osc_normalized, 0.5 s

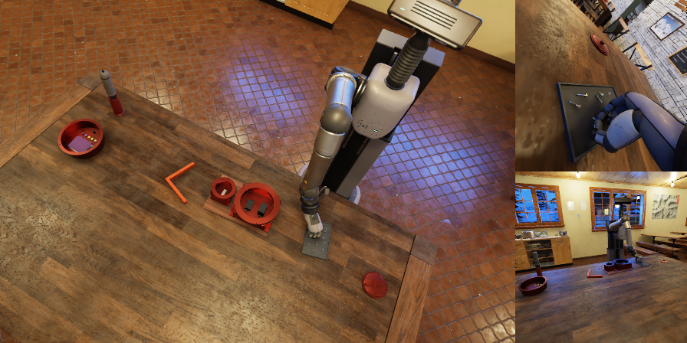R 475 -11 1, 2 3 -100, 68 73 3, 0, tips 14 33 91, 16 44 92, 5 36 62, -9 34 56. Base. Camera 1026 -94 1168, -50 -16 -85, -46 88 10

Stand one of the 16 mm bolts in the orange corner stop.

[0.000, 0.000, 0.000, 0.000, 0.000, 0.000, 1.00, 0.005, 0.006, -0.017, 0.007, -0.013, -0.015, 0.001, -0.001, -0.022, 0.000, 0.000, -0.014, 0.000, 0.000, 0.000]
